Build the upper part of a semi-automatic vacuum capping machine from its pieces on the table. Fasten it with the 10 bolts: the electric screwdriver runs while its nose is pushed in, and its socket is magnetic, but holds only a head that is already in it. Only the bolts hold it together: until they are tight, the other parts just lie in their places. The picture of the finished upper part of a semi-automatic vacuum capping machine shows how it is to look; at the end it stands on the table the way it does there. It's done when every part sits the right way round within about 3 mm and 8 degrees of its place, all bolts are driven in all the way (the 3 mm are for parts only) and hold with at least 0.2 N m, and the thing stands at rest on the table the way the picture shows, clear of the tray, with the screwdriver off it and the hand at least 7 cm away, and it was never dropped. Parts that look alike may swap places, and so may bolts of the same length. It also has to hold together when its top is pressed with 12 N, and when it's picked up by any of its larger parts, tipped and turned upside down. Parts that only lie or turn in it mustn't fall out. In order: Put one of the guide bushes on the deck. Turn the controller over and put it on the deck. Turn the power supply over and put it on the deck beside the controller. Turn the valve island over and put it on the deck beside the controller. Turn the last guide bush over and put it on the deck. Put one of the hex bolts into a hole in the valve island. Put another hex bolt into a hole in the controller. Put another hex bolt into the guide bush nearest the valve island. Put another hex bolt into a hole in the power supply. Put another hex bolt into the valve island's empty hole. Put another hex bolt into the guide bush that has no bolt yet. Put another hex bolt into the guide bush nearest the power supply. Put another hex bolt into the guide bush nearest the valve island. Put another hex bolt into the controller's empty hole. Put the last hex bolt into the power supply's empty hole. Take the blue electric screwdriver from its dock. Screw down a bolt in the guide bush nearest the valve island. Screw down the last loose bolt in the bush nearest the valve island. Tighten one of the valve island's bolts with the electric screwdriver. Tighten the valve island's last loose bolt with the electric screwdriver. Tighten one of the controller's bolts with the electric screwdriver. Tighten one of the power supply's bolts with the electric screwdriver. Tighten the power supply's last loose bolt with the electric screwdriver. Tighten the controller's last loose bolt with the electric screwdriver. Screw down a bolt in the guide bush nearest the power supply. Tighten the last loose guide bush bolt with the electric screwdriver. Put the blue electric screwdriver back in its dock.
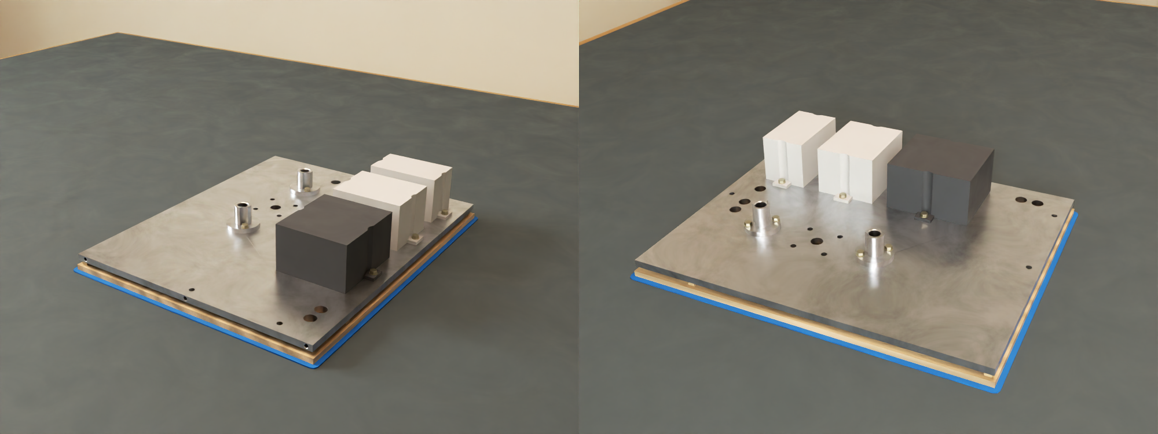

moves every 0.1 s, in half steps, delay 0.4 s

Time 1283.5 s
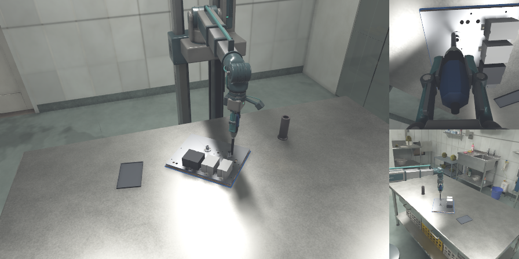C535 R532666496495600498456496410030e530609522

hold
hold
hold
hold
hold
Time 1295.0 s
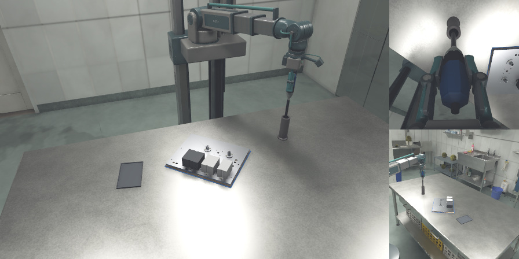C535 R594642531499600499455499411030e581588552

R500560500
R500560500
R499556503
R499552503
R499544503
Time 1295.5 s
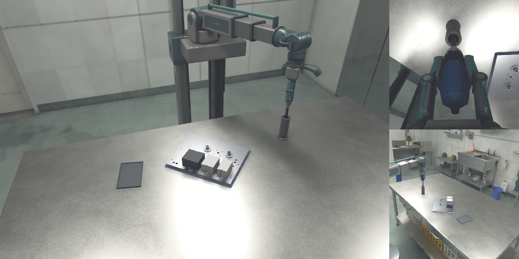C535 R594653530499600499455499411030e581598552

R501536502
R501526502
R500520500
R500514500
R499510498
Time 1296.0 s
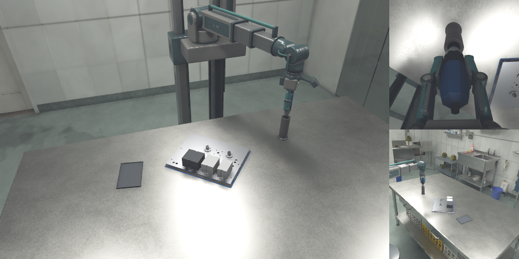C535 R594664531499600499455499411030e581607552

R500506500
hold
hold
hold
hold
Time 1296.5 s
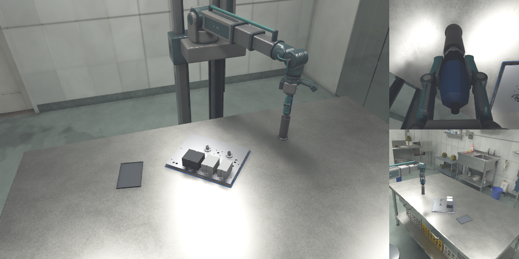C535 R594668531499600499455499411030e581610552

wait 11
R500500500500500500526
hold
hold
hold
hold
hold
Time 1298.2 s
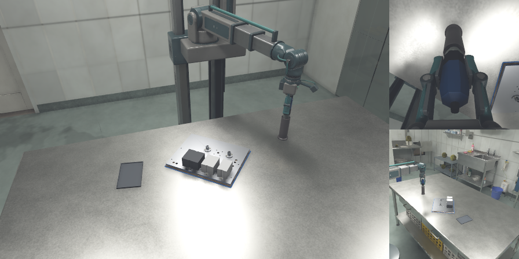C535 R594668531499600499455499411042e581610552

R500490500
R500470500
R500442500
R500414500
R497400499
R497396499
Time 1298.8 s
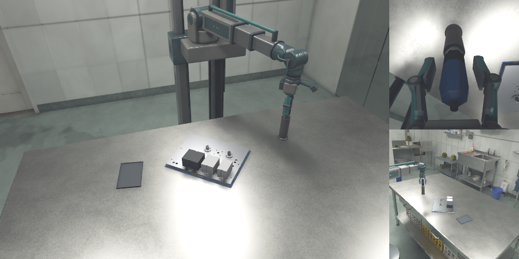C535 R594666531499600499455499411056e581609552

R498406501
R501418502
R501434502
R501450502
R500468500
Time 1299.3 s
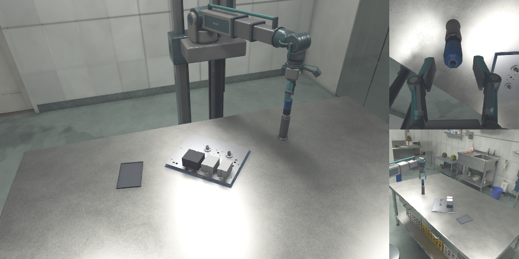C535 R594647531499600499455498411056e581593552

R500482500
hold
hold
hold
hold
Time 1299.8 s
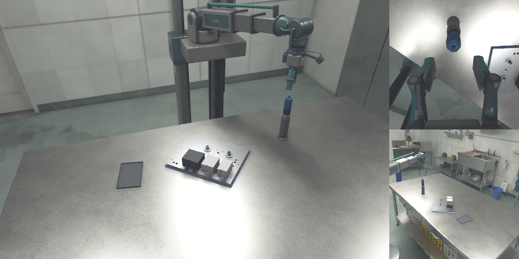C535 R594637531499600499455498411056e581584552

hold
hold
hold
hold
hold
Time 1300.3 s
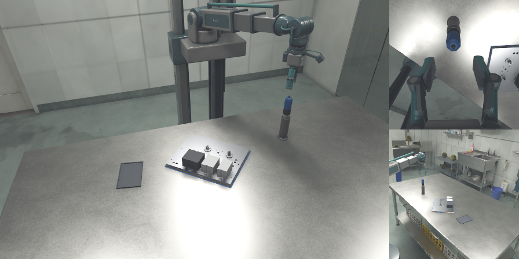C535 R594637531499600499455499411056e581584552

hold
hold
hold
hold
hold
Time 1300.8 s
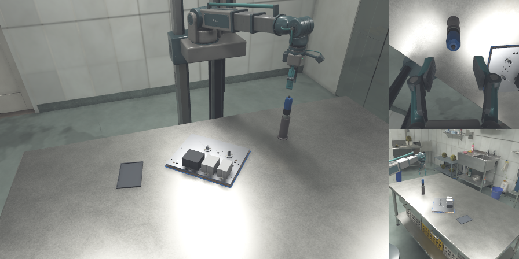C535 R594637531499600499455499411056e581584552

done
